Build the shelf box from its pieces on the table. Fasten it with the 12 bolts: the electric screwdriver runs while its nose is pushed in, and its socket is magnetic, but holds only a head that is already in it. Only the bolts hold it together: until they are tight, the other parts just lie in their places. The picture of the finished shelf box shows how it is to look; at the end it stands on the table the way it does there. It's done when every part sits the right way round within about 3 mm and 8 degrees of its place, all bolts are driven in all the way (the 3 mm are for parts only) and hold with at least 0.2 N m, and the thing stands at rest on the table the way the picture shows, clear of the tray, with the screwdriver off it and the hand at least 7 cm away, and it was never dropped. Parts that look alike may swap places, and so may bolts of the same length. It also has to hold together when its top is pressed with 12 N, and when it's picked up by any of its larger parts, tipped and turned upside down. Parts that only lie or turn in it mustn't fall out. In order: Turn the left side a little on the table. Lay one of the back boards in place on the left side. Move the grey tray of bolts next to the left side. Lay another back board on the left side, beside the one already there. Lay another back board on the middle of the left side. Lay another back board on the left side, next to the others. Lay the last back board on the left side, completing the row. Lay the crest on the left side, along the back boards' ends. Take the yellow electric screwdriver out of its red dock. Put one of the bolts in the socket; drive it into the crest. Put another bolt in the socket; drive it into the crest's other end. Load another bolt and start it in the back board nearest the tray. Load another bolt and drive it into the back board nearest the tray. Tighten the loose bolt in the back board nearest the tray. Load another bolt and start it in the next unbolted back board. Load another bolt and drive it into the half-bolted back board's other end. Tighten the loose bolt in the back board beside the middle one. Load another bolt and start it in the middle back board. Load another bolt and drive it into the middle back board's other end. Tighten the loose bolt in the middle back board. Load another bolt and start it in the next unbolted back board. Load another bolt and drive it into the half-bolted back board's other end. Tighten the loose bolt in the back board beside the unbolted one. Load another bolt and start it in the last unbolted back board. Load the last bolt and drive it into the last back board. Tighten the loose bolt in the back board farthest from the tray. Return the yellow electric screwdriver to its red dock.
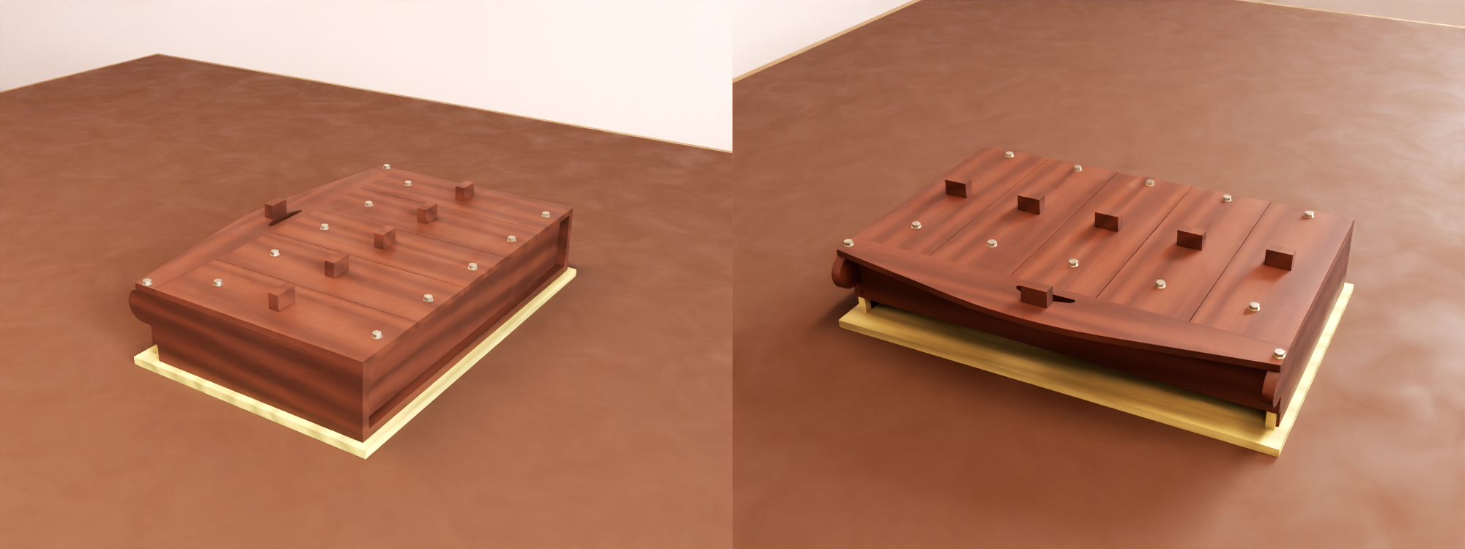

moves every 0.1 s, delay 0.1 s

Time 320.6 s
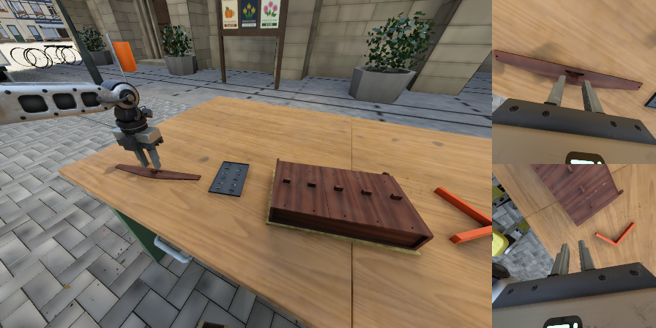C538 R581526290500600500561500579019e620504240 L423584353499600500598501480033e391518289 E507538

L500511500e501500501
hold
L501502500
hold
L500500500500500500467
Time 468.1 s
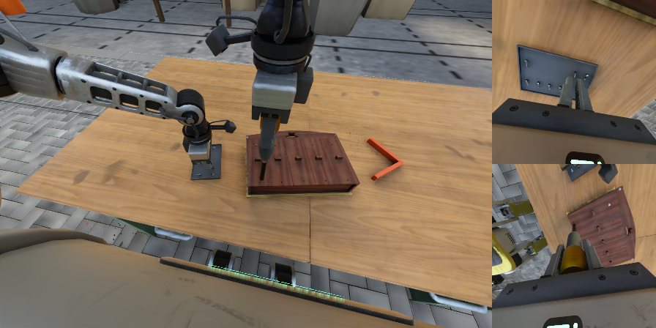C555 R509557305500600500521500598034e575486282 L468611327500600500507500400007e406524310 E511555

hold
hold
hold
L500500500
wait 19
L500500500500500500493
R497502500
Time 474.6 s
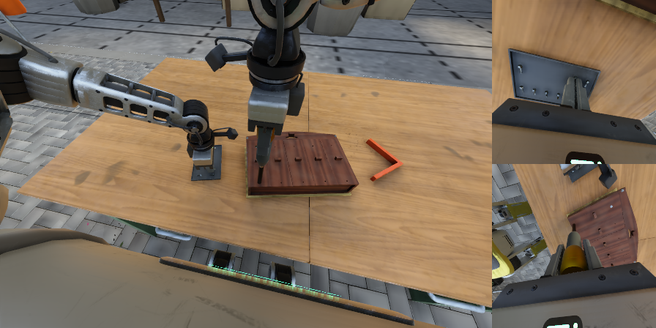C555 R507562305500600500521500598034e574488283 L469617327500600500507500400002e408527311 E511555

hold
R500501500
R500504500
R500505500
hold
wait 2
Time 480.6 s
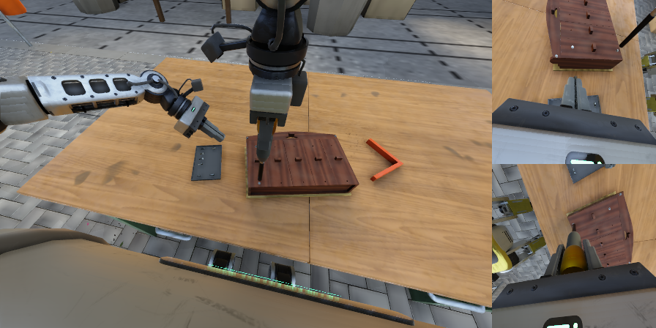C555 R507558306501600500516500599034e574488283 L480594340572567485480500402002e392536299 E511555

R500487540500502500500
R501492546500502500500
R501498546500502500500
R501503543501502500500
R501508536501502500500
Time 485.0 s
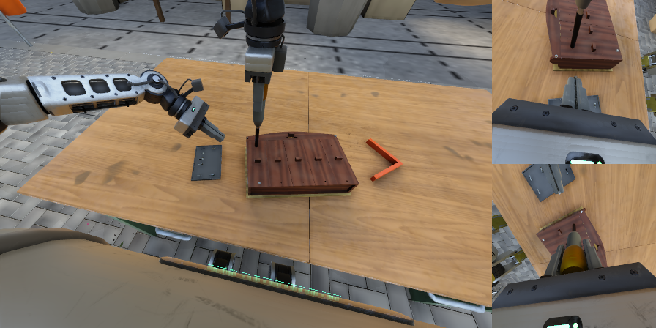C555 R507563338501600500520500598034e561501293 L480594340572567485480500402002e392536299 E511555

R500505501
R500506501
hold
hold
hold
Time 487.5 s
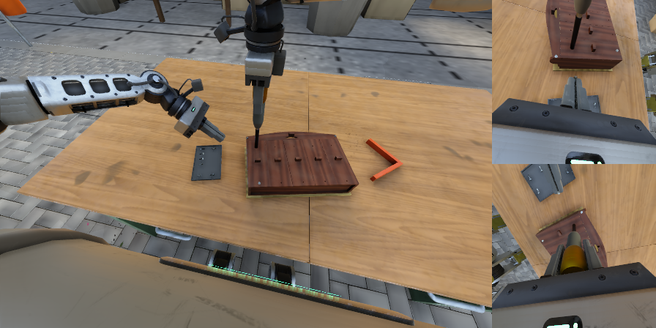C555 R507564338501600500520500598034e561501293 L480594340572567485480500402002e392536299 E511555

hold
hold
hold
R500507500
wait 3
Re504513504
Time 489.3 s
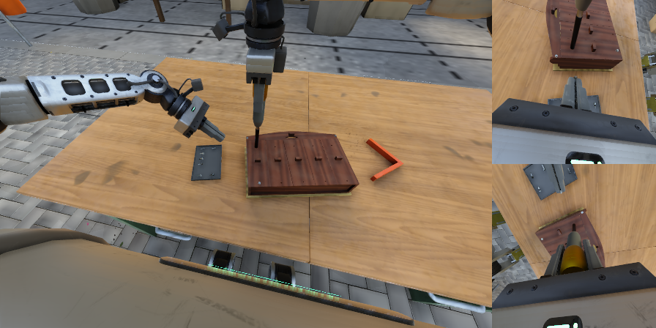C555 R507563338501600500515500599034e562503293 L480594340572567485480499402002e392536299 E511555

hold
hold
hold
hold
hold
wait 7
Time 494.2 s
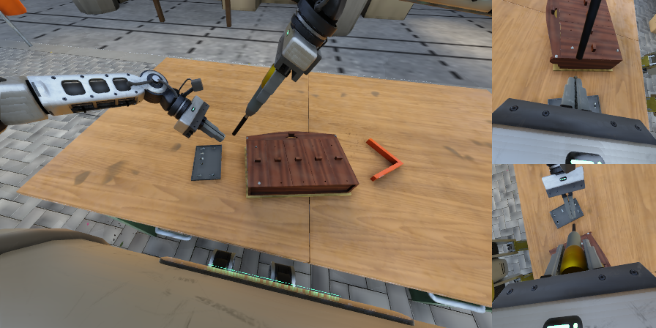C555 R507554334451586510520500598034e591511285 L480594340572567485480499402002e392536299 E511555

R500502499500500504500
hold
hold
hold
hold
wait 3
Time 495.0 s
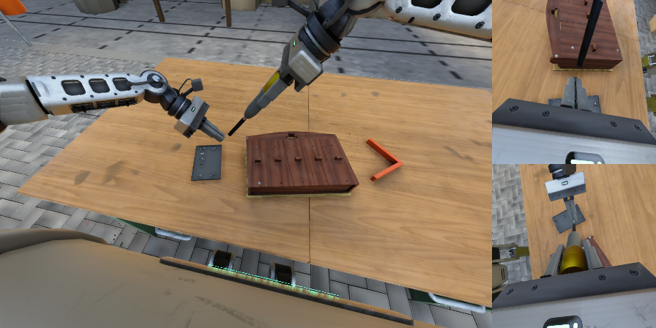C555 R507556334445583511520500598034e595514284 L480594340572567485480499402002e392536299 E511555

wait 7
R499500500
R496502501
R492503503
R491504503
R493504502
R495504501501500501500 L500499500
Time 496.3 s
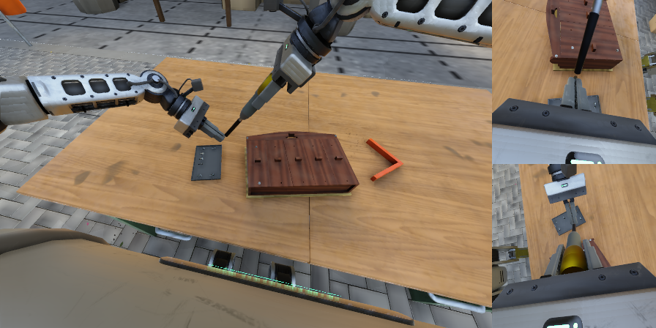C555 R504558335445583511520501598034e593515285 L480594340572567485480499402002e392536299 E511555

R497502501
R498501501
hold
hold
R500501500
hold
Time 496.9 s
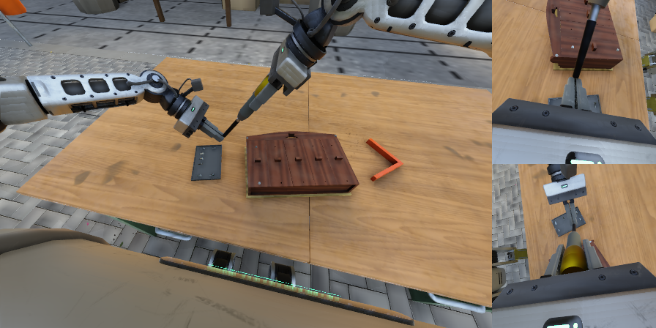C555 R503559335444582511520500598034e591515286 L480594340572568485480499402002e392536299 E511555

hold
R499501499
R498501499
R497503500
R496504501
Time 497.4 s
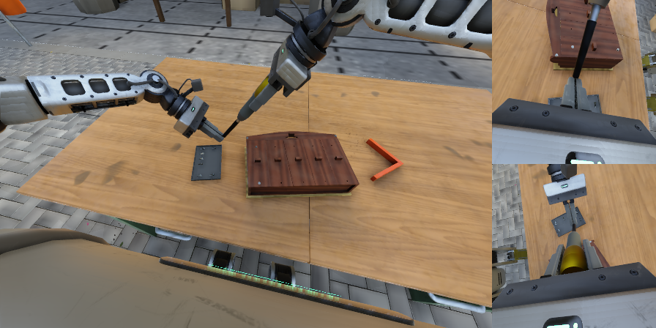C555 R503559335444582512520500598034e592515286 L480594340572568485480499402002e392536299 E511555

R495505502
R496505501
hold
R497503500
hold
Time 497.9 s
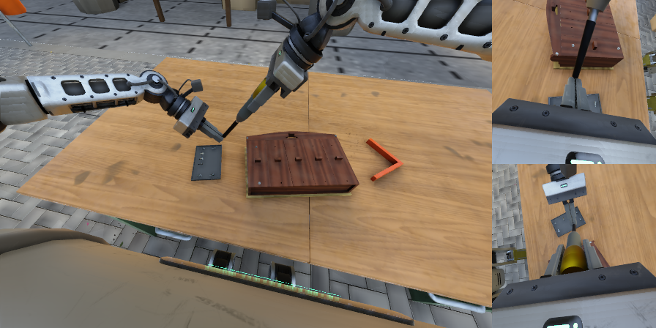C555 R502560335444582511520500598033e591516287 L480594340572568485481499402001e392536299 E511555

R498501500
R500499500
R502497499e502495498
hold
R500499500
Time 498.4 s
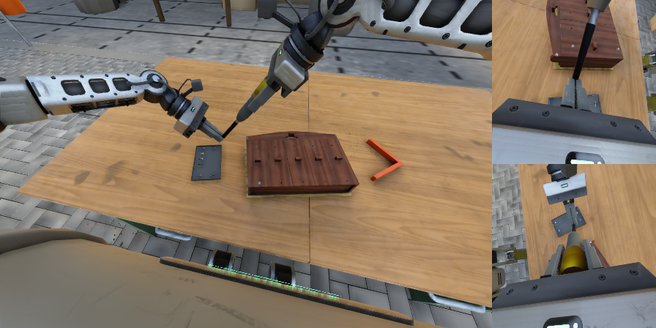C555 R503559335444582511520500598034e591515286 L480594340572568485480499402001e392536299 E511555

hold
hold
hold
hold
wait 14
R500499500 L501500499500500500514
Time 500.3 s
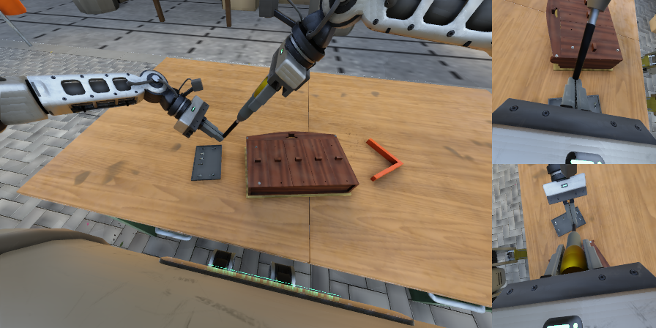C555 R503559335444582511520500598034e591515286 L480594340572568485480500402001e392536299 E511555

L501500499500500500513
hold
hold
R502496500500500499500 L496498501
R506489499499500498500 L490494502500500501500
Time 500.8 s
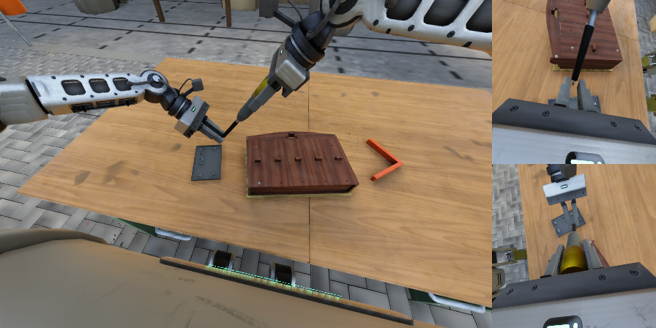C555 R503559335444582511520500598034e591515286 L481593340572568485480500402014e392536299 E511555

R510482499498500493500 L485495503500499506500
R516480500497500486500 L482503502499496515500
R521483503497500480500 L479512503500494523495
R528489506496501477500 L476519503500493526500e507483508
R532498507495501476500 L475523503501492527500
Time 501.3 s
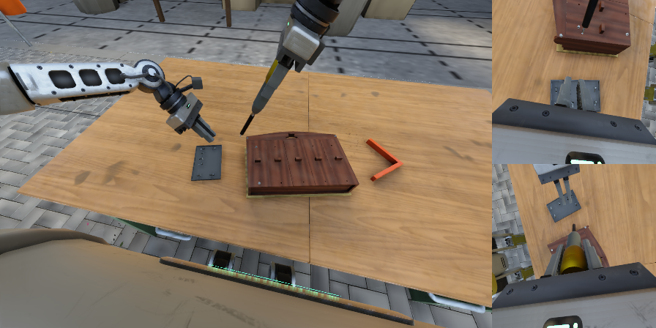C555 R511551336466594507520500598034e587506286 L471596342554584489487495401008e391532299 E511555

R530509507496500478500 L475526503502492528500
R523516505497499482500 L477526503502491527500
R513516502498500487500 L479523503503492524500
R506511500499500492500 L484519502503493520500
L489514501503495514500
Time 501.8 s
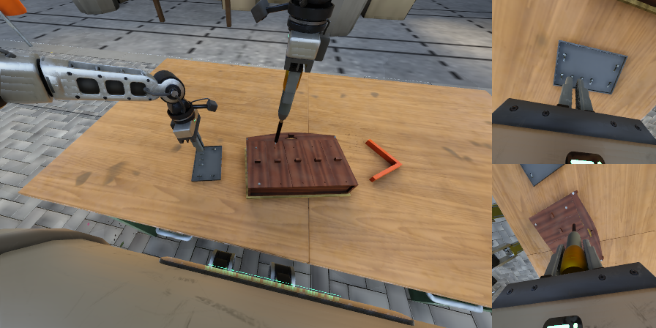C555 R523558338499600500520500598034e577501289 L458610343510599498505497400008e398528305 E511555

R501500500 L494509501502497507500
R500499500500500500500 L498505500501499503500
L500501500500500501500
hold
hold
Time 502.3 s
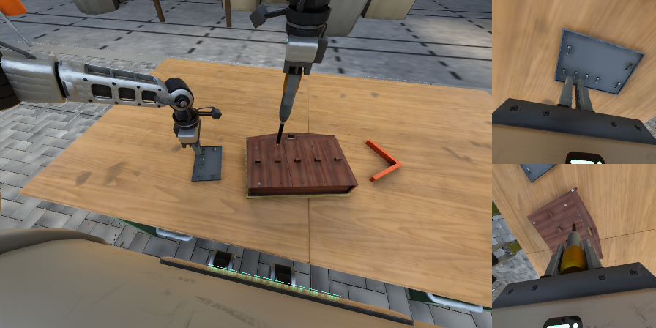C555 R524558338500600500520500598034e576502289 L456613344500600500509500400008e402528307 E511555

hold
hold
hold
hold
hold
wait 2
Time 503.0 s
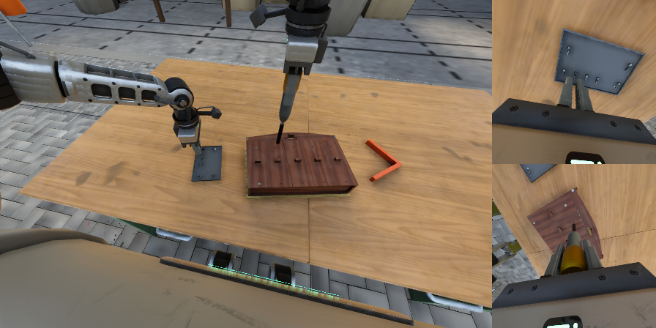C555 R524558338500600500520500598034e576502289 L456613344500600500509500400008e402528307 E511555

hold
hold
hold
hold
hold
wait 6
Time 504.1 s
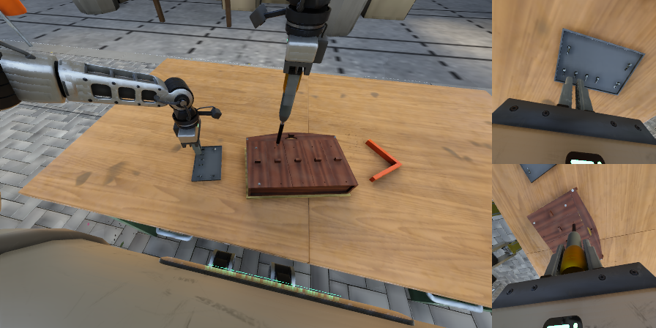C555 R524558338500600500520500598034e576502289 L456613344500600500509500400008e402528307 E511555

hold
R498501500 L500504499
R495505500 L499509499
R495507500 L499512499
R497505500 L500510500
R500504500 L501506500
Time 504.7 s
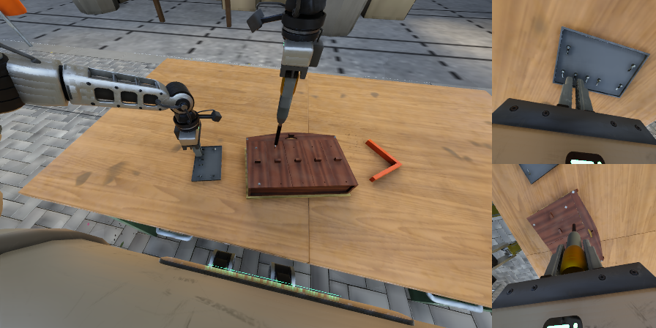C555 R522561338500600500520500598034e575502290 L456616343500600500509500400008e403529308 E511555

R500504500
R500504500 L499500500500500500503
R500506500 L499500500500500500503
R501507500 L501500500500500500496
L503500501
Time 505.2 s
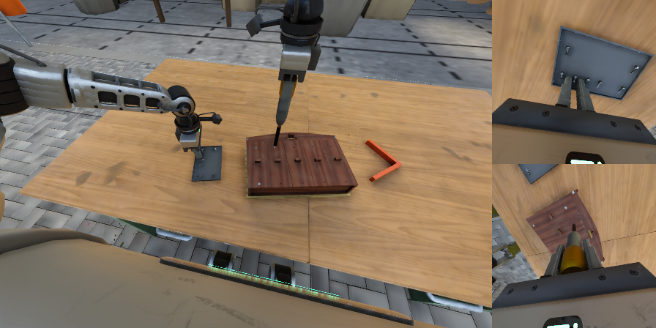C555 R522562338500600500520500598034e575503290 L456618344500600500509500400011e403530308 E511555

L503501501
R500500501500500500500 L502501500
hold
hold
L500501501
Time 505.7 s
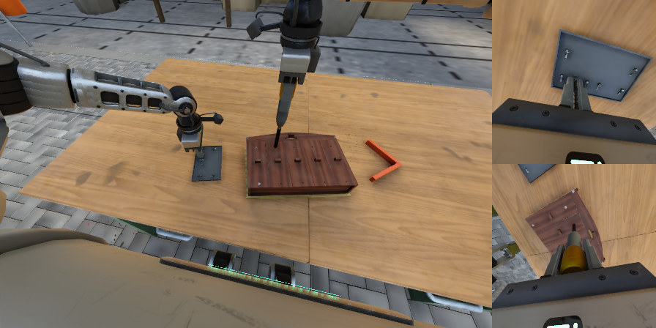C555 R522563338501600500520500598034e575504291 L457618344500600500509500400004e404530309 E511555

L500501501500500500495
L500501500
hold
R500501500
hold
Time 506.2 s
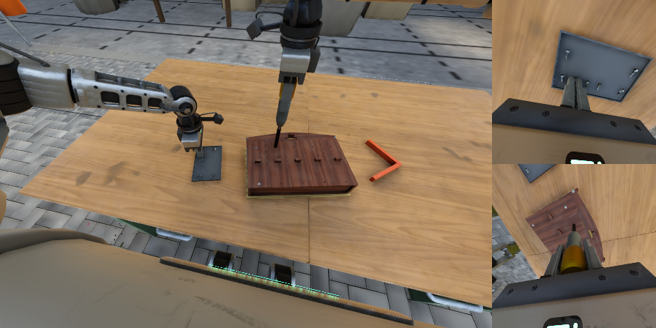C555 R522563338501600500520500598034e575504291 L457618344500600500509500400002e404530309 E511555

hold
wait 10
R499499501
R499498501
R499498501 L500501500
hold
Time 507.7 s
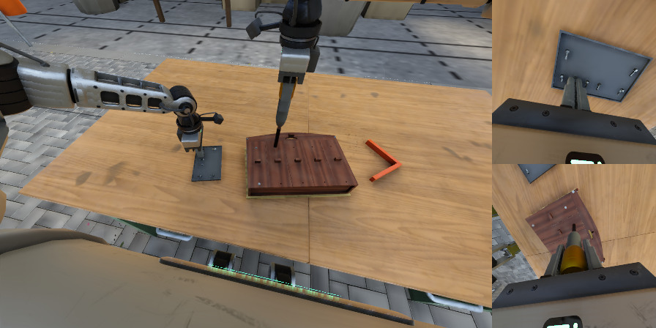C555 R522563338501600500520500598034e575504291 L457618344500600500509500400002e404530308 E511555

R499499500
hold
R500499499
hold
R501500500
hold
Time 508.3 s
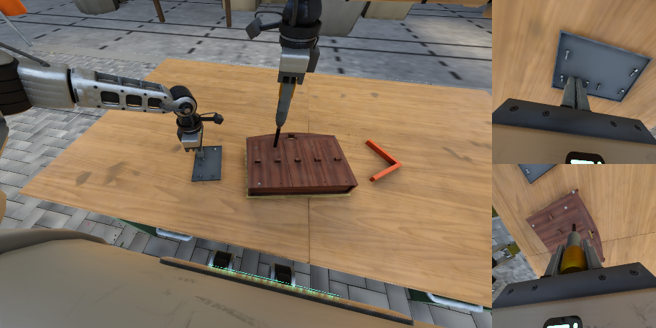C555 R522563338501600500520500598034e575504290 L457618344500600500509500400002e404530309 E511555

hold
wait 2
R499500500
hold
hold
R500500500
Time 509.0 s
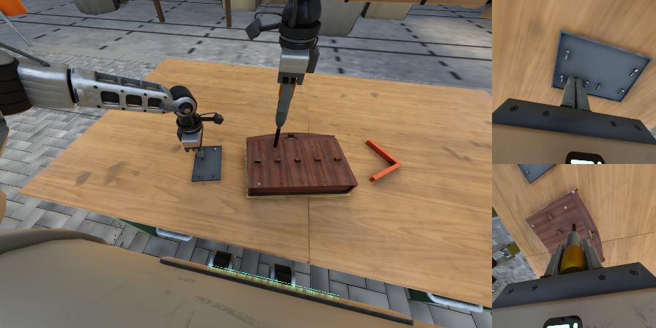C555 R522563338501600500520500598034e575504291 L457618344500600500509500400002e404530309 E511555

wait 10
R500501500
R500503500
R500505500
R500506500
hold
hold
hold
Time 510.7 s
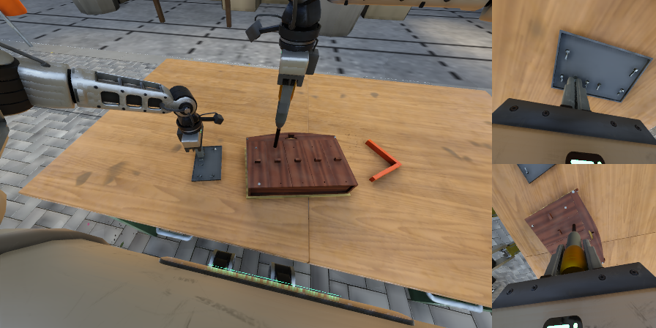C555 R522564338501600500520500598034e575504291 L457618344500600500509500400002e404530309 E511555

hold
hold
hold
hold
hold
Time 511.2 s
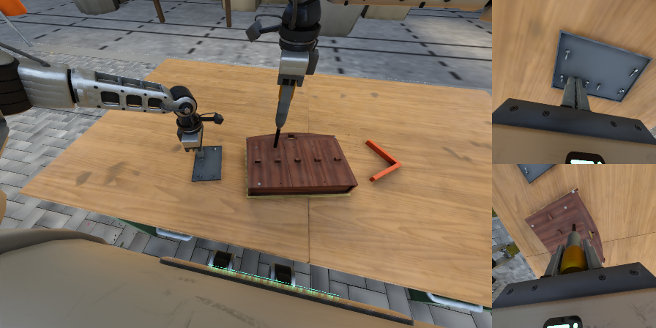C555 R522564338501600500520500598034e575504291 L457618344500600500509500400002e404530309 E511555

hold
hold
hold
hold
R500501500
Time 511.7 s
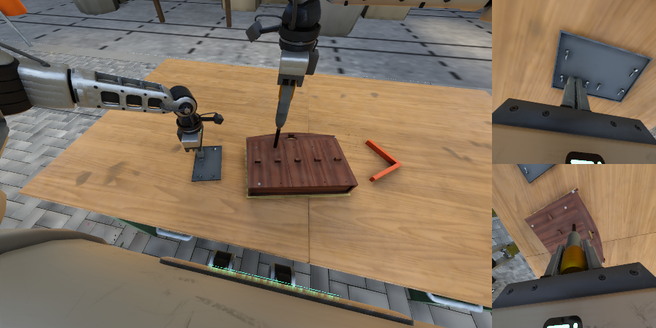C555 R522564338501600500520500598034e575504291 L457618344500600500509500400002e404530309 E511555

R500499500
R500499500
hold
hold
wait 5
R499497501 L500496500500500499500
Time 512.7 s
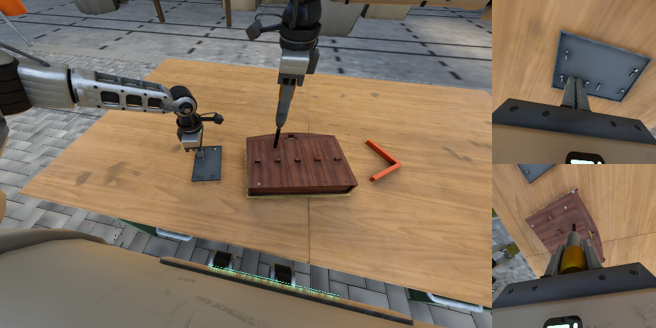C555 R522564338501600500520500598034e575504291 L457618344500600500509500400002e404530309 E511555

R499494501 L501488499499501498500
R499489500 L507481499498503492500
R499485499 L517479497497506483500
R500489499 L523478497497508477500
R500495500 L525477497497508474500
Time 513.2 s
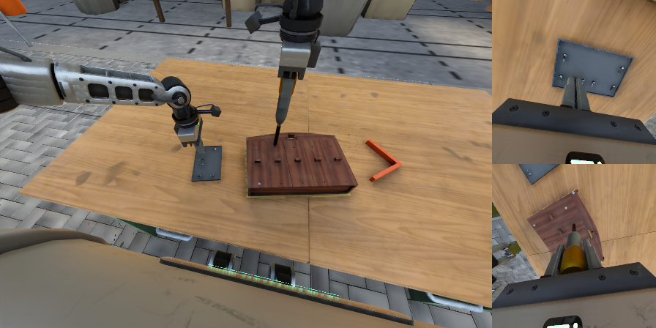C555 R522560338501600500520500598034e575503290 L461611343513599497504497400002e400529306 E511555

L526476497498508473500
L527477496499508473500
R500499500 L525479496499508474500
L521481498500507476500
L516487499501505481500
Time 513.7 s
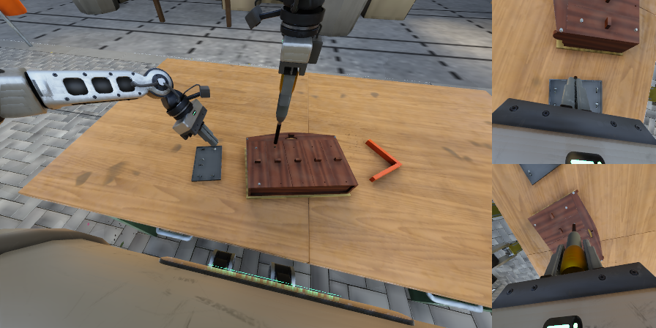C555 R522559338501600500520500598034e574502290 L475599341557581488486495401002e393534300 E511555

L512493499501503487500
L507497499500501493500
hold
hold
L500501500500500500500
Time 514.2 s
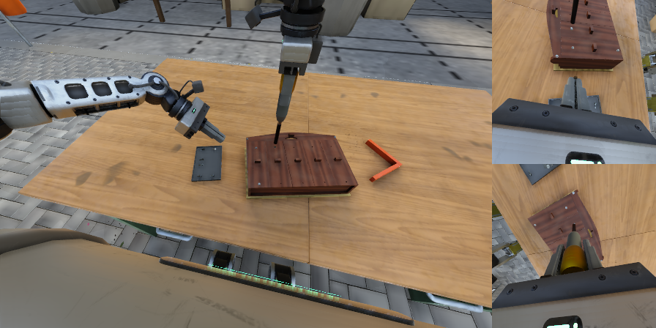C555 R522559338501600500520500598034e574502290 L480595340572568485480500402002e392538299 E511555

hold
hold
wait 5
R500498500500500501500
R498493499501500503500
R495490498501500507500
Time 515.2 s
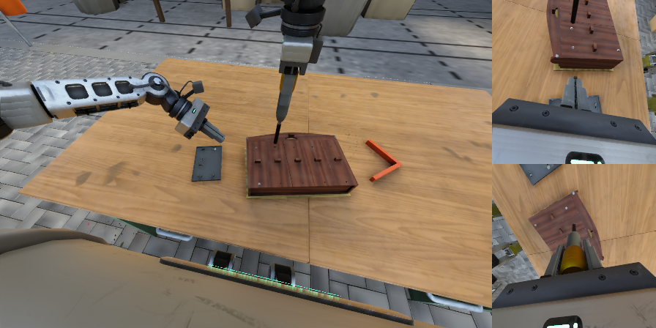C555 R522558338499600500520500598034e575502290 L481595340572568485480500402002e393538299 E511555

R488492496503500513500
R483497494504500519500
R481499493504500522500
R482499494504500523500
R483500495504500522500
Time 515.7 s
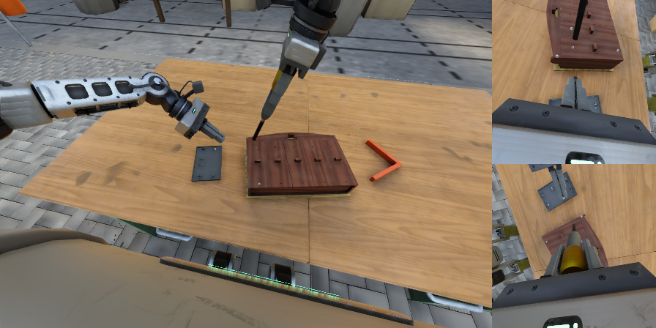C555 R514556336469595507520500598034e585506287 L480595341572568485480500402002e392538299 E511555

R486501495504500520500
R490501496503500514500
R494500498501500509500e508507496
R497500499 Le500497501
R499500500500500501500
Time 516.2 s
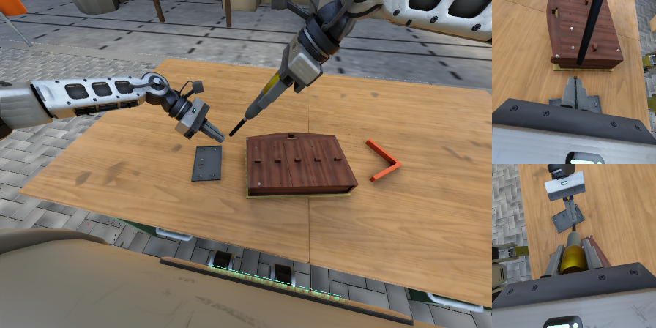C555 R508557334445583511521500598034e595514284 L481595340572568485480500402002e393538299 E511555

hold
L500500499
hold
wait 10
R496501500
R492503501
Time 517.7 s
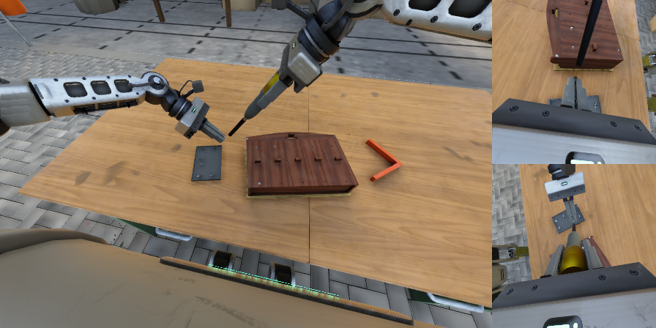C555 R507557334445583511520500598034e595514284 L481595340572568485480500402002e392537299 E511555

R491505502
R493504502
R495504501501500501500 L500499500
R497504501
R498502501
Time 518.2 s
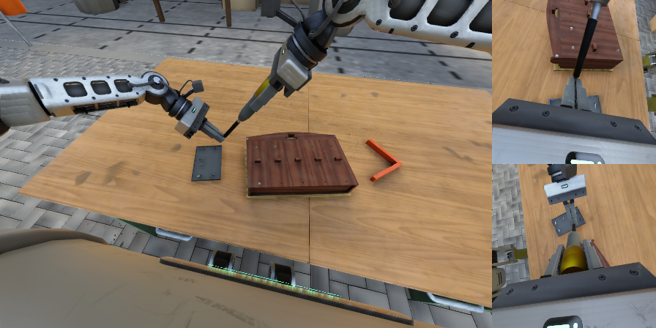C555 R503559335444582512520500598034e592515286 L481594340572568485480500402002e392537299 E511555

hold
hold
R500500501
hold
R500501500
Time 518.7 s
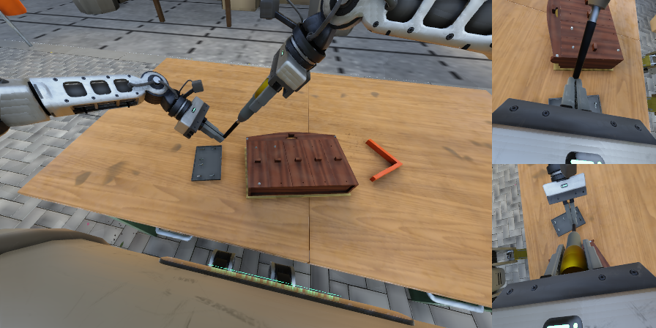C555 R503560335444582511520500598034e592515286 L480595341572568486481500402002e392537299 E511555

hold
R498501500
R498502501
R497504501
R496504501
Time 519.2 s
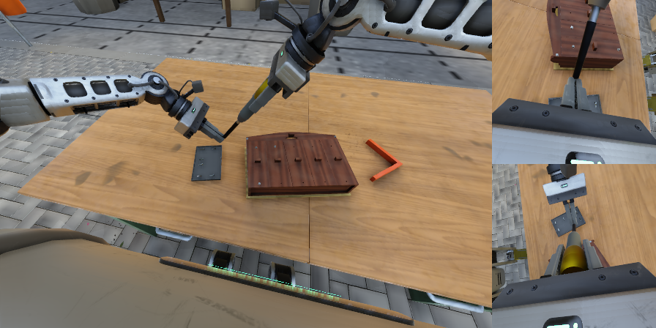C555 R503560335444582511520500598034e592516286 L480595341572568486481500402002e392537299 E511555

R496504501
hold
R497503501
hold
R498502500
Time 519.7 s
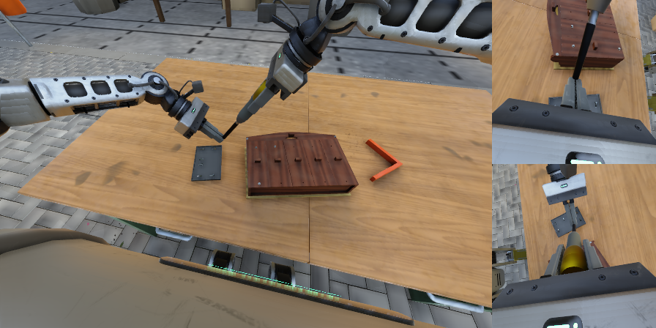C555 R502561336444582511520500598034e591516287 L480595341572568486481500402001e392537299 E511555

R500499500
R502497499
hold
R500499500
R500500500500500500500
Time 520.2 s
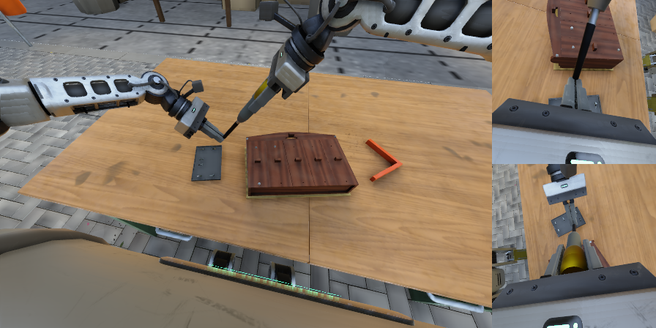C555 R503560335444582511520500598034e592516286 L480595340572568486481500402002e392537299 E511555

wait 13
R500499500
L501500500500500500514
L500500500500500500512
hold
hold
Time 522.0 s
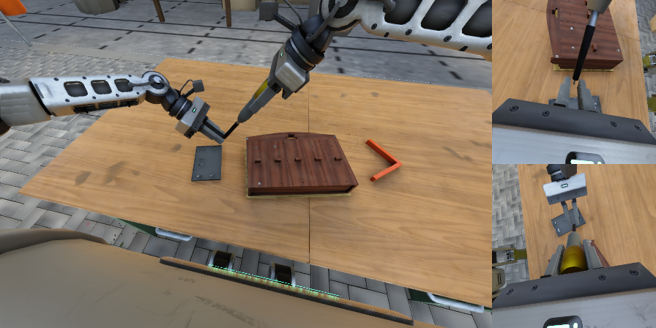C555 R503560335444582511520500598034e591516286 L481594340572568485480500402014e393537299 E511555

R503495499500500500500 L497498500
R509488496500500498500 L491493501500500501500
R516483487499500493500 L485494499500499507500
R523484473497500485500 L481503494499496516500
R526489462495500478500 L479513490499493523495
